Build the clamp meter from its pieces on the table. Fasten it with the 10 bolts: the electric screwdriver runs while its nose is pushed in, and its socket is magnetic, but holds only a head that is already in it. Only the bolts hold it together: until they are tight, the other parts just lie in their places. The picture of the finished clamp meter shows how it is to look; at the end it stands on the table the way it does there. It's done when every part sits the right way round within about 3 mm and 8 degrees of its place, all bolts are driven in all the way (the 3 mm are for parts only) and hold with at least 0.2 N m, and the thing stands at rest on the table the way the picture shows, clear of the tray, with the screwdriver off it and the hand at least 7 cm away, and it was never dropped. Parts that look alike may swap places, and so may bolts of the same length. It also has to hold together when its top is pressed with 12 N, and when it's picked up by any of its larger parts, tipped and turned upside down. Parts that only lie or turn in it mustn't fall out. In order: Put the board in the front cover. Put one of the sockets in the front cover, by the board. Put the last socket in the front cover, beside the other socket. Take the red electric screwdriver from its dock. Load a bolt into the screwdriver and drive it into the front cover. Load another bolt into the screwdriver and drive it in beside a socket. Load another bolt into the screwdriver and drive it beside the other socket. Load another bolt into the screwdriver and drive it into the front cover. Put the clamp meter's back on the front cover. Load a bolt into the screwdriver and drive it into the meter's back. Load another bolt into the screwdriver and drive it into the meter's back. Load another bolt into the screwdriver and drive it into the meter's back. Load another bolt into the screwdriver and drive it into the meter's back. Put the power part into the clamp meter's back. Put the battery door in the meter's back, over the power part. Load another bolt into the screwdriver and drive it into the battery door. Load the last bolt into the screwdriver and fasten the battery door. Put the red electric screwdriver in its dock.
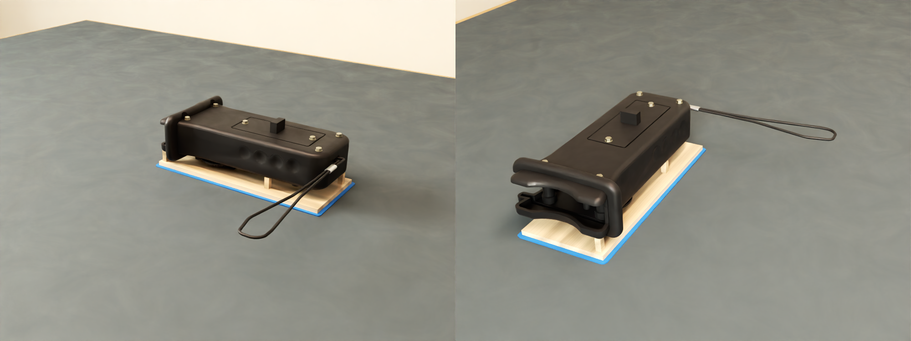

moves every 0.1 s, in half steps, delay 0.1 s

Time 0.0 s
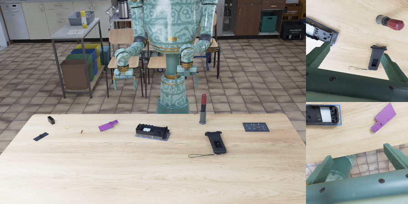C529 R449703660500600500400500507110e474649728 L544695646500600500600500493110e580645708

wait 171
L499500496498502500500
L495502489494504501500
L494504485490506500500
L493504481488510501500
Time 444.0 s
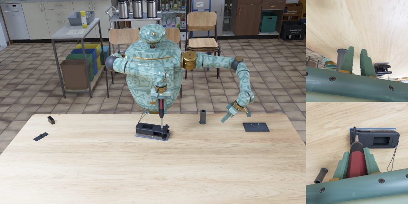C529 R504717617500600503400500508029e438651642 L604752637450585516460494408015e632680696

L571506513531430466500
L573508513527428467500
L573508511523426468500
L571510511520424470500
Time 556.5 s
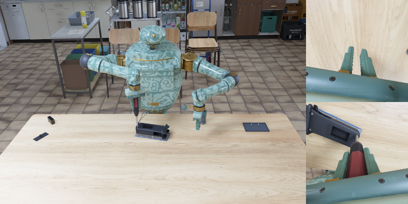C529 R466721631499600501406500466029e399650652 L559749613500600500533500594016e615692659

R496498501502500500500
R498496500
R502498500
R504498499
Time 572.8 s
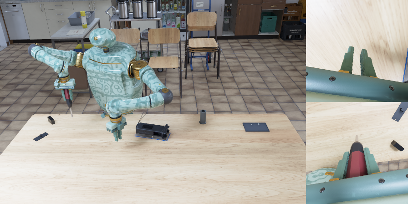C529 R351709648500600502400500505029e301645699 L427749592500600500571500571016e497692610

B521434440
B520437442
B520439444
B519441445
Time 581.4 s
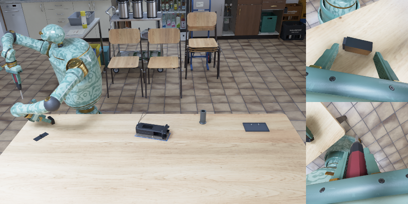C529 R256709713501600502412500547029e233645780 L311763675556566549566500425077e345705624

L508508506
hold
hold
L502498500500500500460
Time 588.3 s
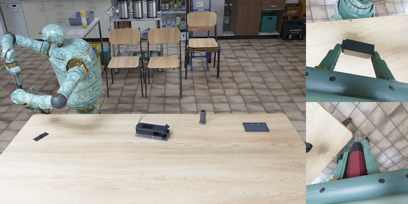C529 R262709705508600497431508572029e233648773 L307737669529580552593490464066e361694617

R549504424494580477500 L478408470488436503500
R551510424496580474500 L476408471492434502500
R554512425498580474500 L474406469497434503500
R554514427501580471500 L473406467503436505500
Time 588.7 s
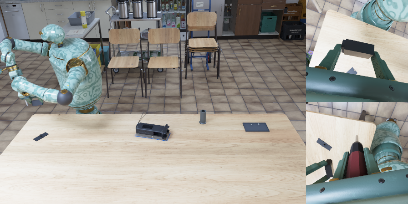C529 R272711688520597486486517598029e234655761 L302716662500585553599491514066e370687615

R552518427504578468500 L477406466507438504500
R546522429506574466500 L476412471511444503500
R538522437506566468500 L470426487511456503500
R531520451506552474500 L464446503509468504500
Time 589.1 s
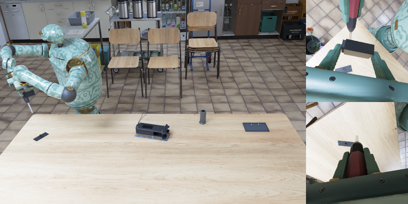C529 R283715671532592475545508589029e237665751 L296697655474581552583491555066e373683615

R520512470504534483500 L464468519505482503500
R510506483500518492500 L469484524502494501500
R505500495499508496500 L480492519
R502498500 L490496511
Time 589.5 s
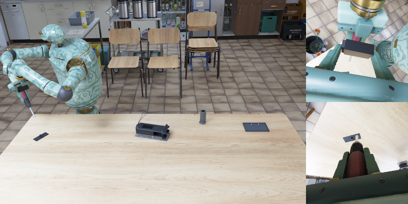C529 R287718665536588470564500576029e238669748 L289691659467580551576490564066e367683615

L497496505
hold
hold
hold
hold
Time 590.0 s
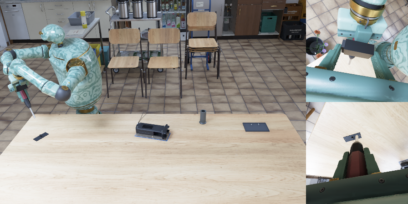C529 R287718665536588470565500576029e238669748 L288691659467579551577490564066e366683615

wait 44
B500501503
B498505514
B496511530
B494517546
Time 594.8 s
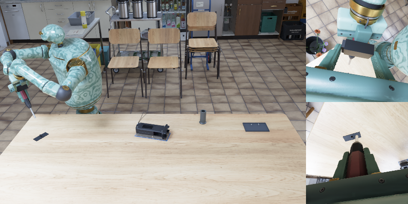C529 R290718662537588471562500578029e240669741 L292691657466580550575490566066e375683614

B492521556
B491522561
B492521560
B493518551
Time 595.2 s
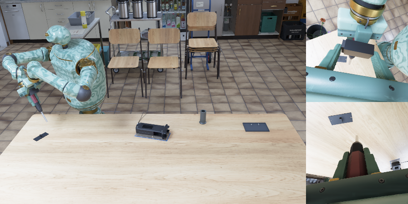C529 R317718647541588478548499588029e253669715 L319691641458579544562490578066e408683614

B495514539
B497508522
hold
hold
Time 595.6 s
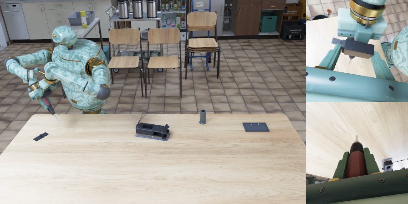C529 R332718640543589482539500592029e260669705 L335691635453579539554491584066e423683617

hold
hold
hold
hold
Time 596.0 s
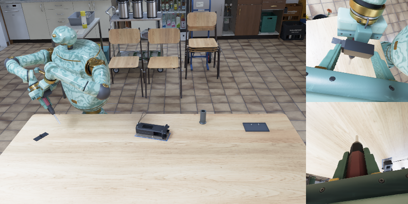C529 R332718640543588482539500592029e260669705 L335691636454579539554490583066e422683616

hold
hold
hold
hold
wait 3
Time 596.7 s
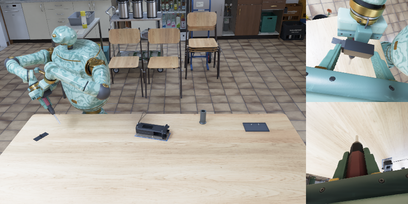C529 R331718640543588482539500592029e260669705 L334691636454579539554490583066e422683616

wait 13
L505496503
L513496503501498498500
L529498501506494492500
L553502497511488487500
L578504497514482482500
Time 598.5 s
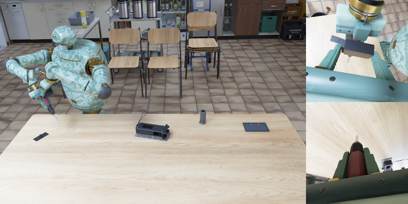C529 R331718641543588482539500592029e260669705 L339691636456580540551486585066e427683618

L597504499517478477500
L607508498518476473500
L608512496518476471500
L608518496518476471500
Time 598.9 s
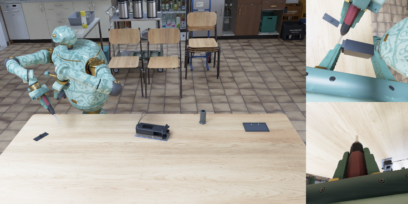C529 R332718641543588482539500592029e260669705 L360693635463582543532467589066e445681626

L609524498517476469500
L610528502517476469500
L610530504515474469500
L610532504515474468500
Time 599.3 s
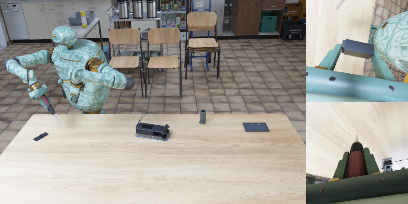C529 R331718640543588482539500592029e260669705 L384699634473584548505452587066e462677639

L608530502513476468500
L605530499513476468500
L602528497511474469500
L602528497510474467500e527476549
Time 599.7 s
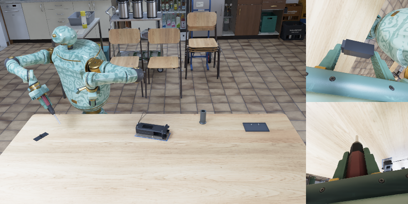C529 R332718641543588482539500592029e260669705 L407707633483584552476446581066e472671653

L607528500510476467500
L612528501510476467500
L611528499508476465500
L611532497508474465500
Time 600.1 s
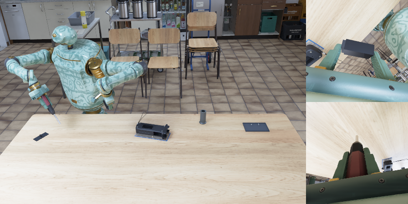C529 R332718641543588482539500592029e260669705 L431713633494583555449450569066e476663663

L606536496506476466500
L605544499505476464500e500490510
L597552501504476464500
L591558500504476464500
